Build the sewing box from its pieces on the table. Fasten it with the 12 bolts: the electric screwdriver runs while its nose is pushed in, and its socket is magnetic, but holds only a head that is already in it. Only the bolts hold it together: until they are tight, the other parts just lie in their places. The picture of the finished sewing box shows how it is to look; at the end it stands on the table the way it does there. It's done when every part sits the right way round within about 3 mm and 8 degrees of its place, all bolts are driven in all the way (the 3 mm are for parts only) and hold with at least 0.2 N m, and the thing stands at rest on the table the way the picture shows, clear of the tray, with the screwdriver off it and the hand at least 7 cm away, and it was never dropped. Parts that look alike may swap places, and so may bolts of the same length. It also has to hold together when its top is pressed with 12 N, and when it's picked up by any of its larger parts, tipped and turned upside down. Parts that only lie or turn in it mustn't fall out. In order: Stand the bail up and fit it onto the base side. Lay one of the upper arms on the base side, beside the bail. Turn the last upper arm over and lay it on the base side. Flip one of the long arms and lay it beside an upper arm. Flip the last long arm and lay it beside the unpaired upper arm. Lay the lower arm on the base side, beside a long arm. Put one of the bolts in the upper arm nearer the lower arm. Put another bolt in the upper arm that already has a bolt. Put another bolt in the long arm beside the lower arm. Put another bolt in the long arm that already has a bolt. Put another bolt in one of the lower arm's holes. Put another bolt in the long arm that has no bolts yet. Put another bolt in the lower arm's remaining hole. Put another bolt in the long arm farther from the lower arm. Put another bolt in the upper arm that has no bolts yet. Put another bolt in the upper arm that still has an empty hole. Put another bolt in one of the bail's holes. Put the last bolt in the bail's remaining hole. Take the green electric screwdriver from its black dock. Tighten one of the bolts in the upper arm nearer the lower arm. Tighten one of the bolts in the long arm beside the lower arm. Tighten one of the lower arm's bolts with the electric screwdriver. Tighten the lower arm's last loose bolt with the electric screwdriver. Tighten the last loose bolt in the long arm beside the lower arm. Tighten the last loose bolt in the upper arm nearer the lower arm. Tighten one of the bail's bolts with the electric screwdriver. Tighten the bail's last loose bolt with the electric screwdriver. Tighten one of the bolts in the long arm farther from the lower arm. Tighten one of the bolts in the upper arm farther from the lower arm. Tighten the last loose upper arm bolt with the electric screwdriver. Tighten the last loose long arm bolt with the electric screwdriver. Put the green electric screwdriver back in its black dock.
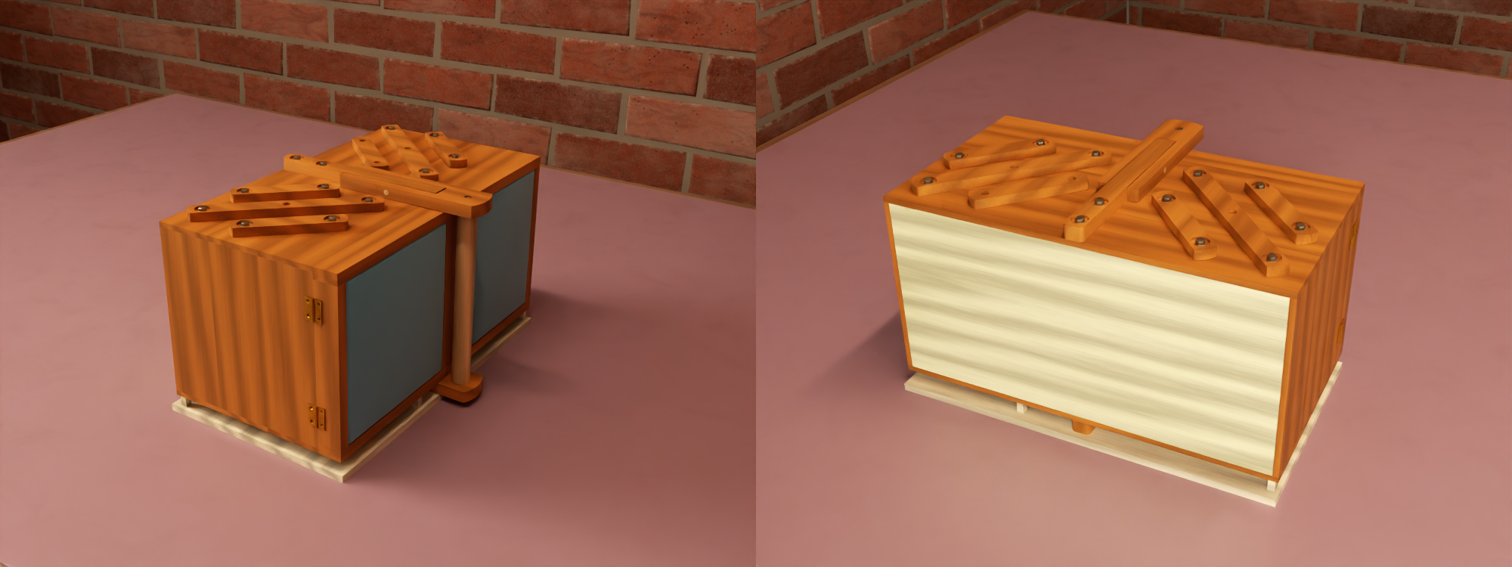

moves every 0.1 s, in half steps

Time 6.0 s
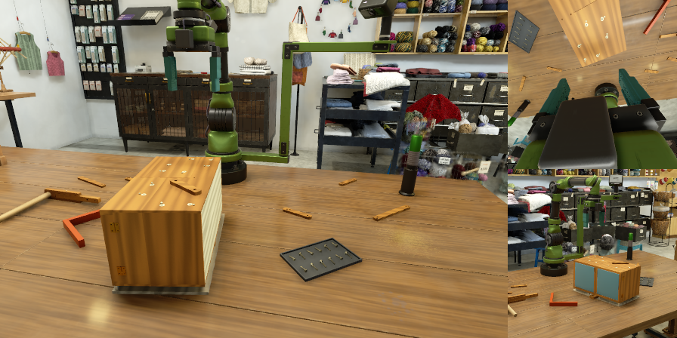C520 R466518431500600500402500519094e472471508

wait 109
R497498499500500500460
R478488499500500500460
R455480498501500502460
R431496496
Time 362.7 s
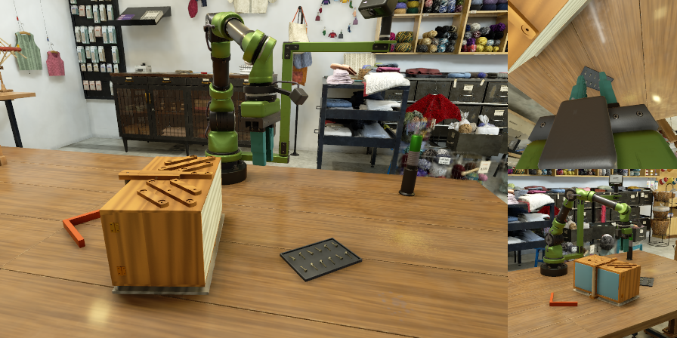C520 R508554409505600498547500588027e477479481

R571540475498548497500
R570548478498548497500
R570558480497550499500
R565566481497550499500
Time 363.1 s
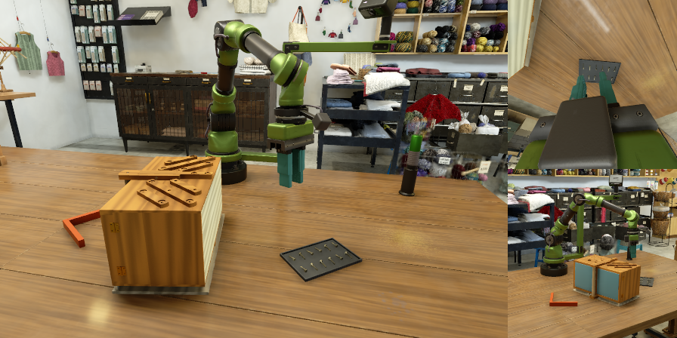C520 R524566404504600495575500566027e485485473

R555572484496546498500
R541574488496540498500
R527572491499524498500
R515564494500510500500
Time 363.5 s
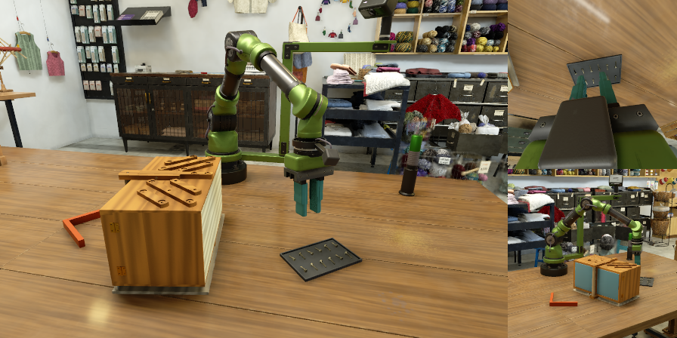C520 R532581401504600493589500546027e492492467

R505540497
hold
hold
R500500500
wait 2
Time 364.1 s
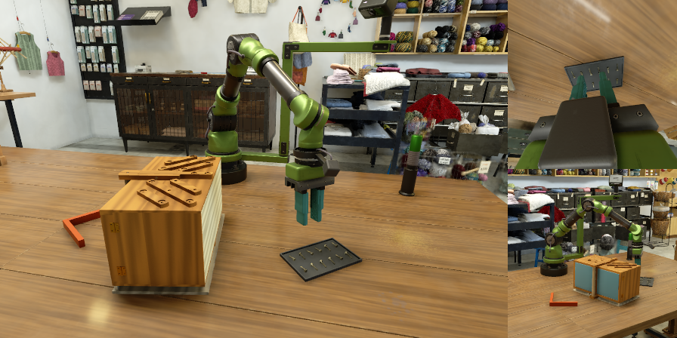C520 R532585401504600493589500546027e494494465

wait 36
R502500499500500500504
R503496489500496500500
R506496478503492501500
R509516464505490501500
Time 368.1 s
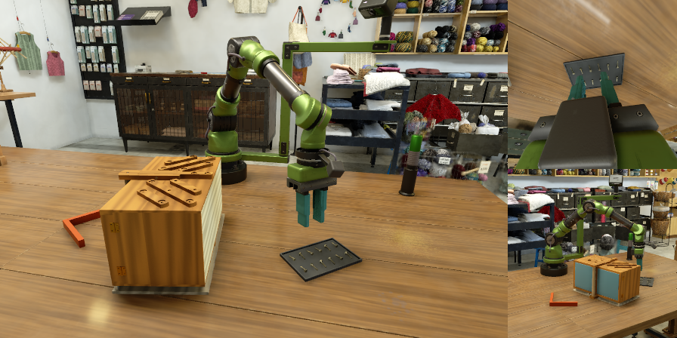C520 R533584398504600494587500549031e494495463

R513540458506488503500
R510548466505490504500
R507542480501492502500
R504526491
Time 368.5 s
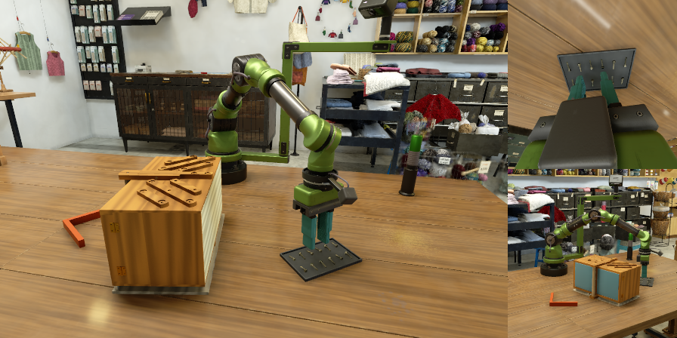C520 R535594392502600497583500555031e498506456

hold
R500500500500500500500
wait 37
R500500500500500500480
R500504500
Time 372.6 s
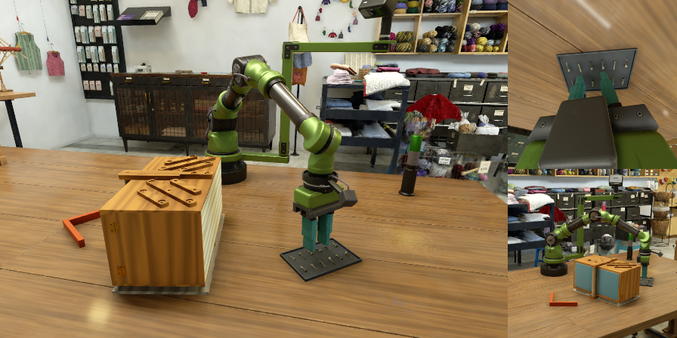C520 R535594392502600497583500555031e498507455

R500508500
R500512500500502500500
R500516500
R500518500500502500500
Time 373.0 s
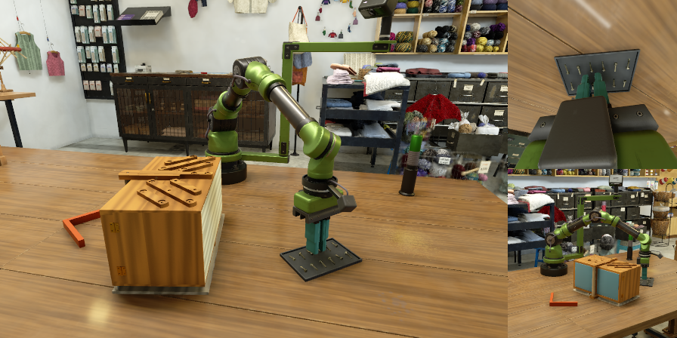C520 R535597392502600497584500555011e498508455

R500520500
R500518500
R500516500
R500512500
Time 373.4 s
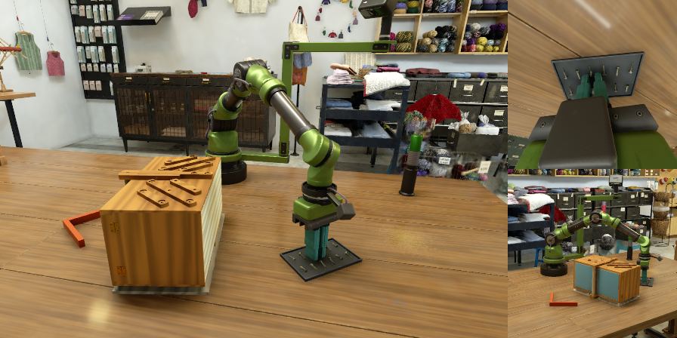C520 R535601392502600497584500554011e499510454

R500508500
hold
R500502500500500500489
hold
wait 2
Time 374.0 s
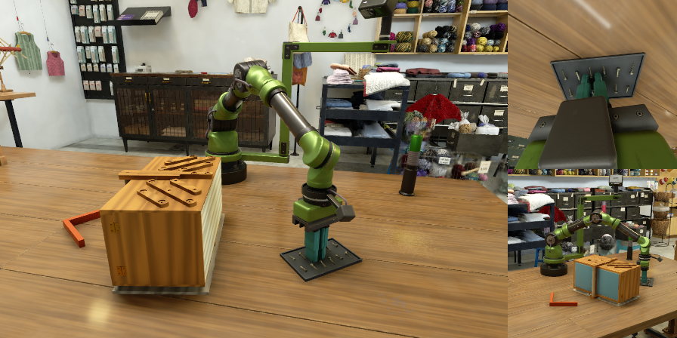C520 R535601392502600497584500554006e499510454

hold
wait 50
R501498502
R497476502
R492446502502500499500
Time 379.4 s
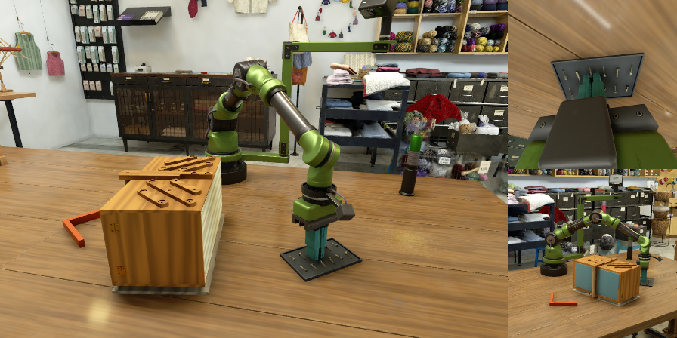C520 R535599392502600497584500554006e499509454

R480422509507496496500
R466414517511492491500
R454416524514490485500
R445422529517488481500
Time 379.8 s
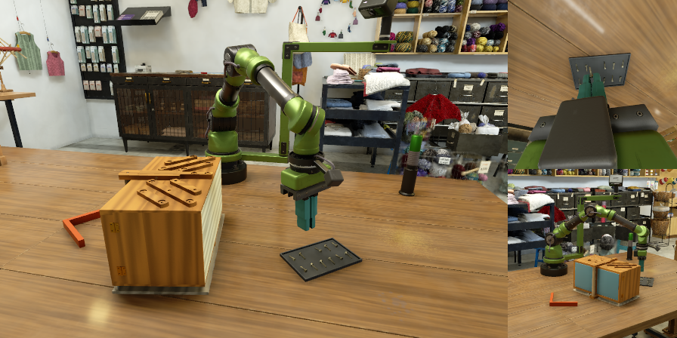C520 R528582395508600504581491558006e491499459

R439430535515486475500
R434436538511486468500
R434438538507490461500
R434440538500492456500e413460546
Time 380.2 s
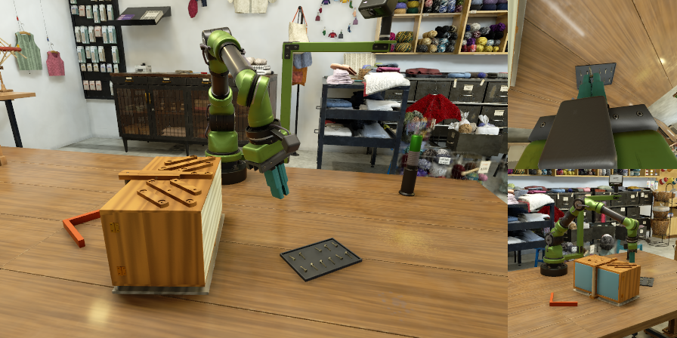C520 R516569402526596513572472563006e475489466

R435444531491494452500
R437446523481498451500
R440452516472502456500
R441456509466508462500
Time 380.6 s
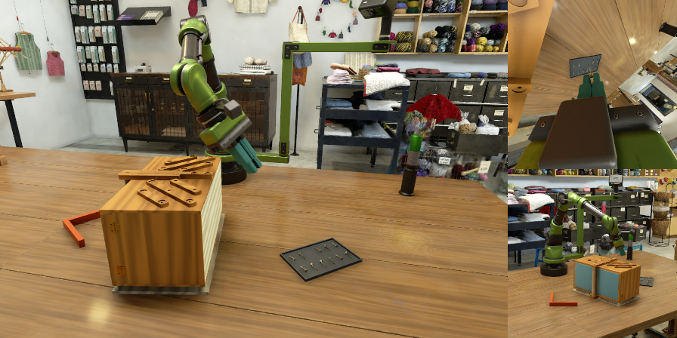C520 R501556408560580502556456570006e460482479

R439462503462512466500
R439466498458514471500
R438472497456518479500
R435476496455520487500
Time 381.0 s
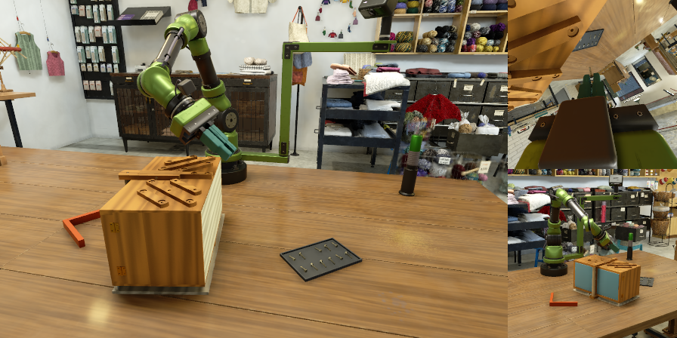C520 R487548409574562472556467576006e455477492

R435480496456522491500
R436486498458522495500
R438494501462522499500
R441500502466522501500
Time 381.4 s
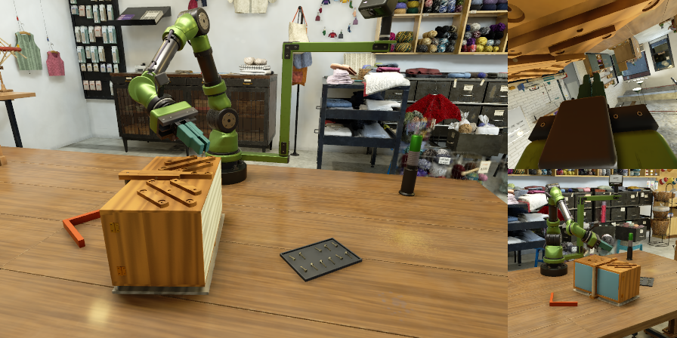C520 R473546408569545444567488573006e456474500

R451506503471520503500
R463514503479514503500
R476520502488510503500
R487522501494506501500
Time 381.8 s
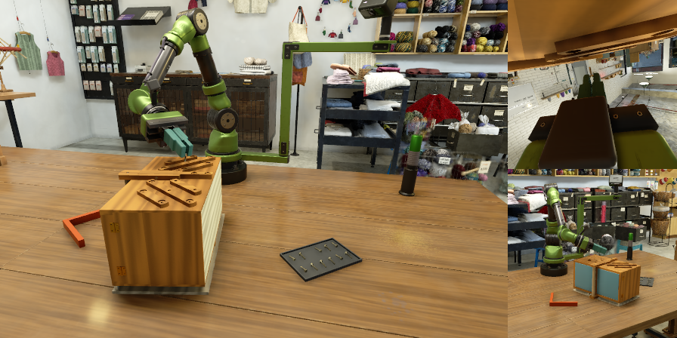C520 R465548409561536429576500565006e454475501

R493514500
R497506499498500501500
hold
hold
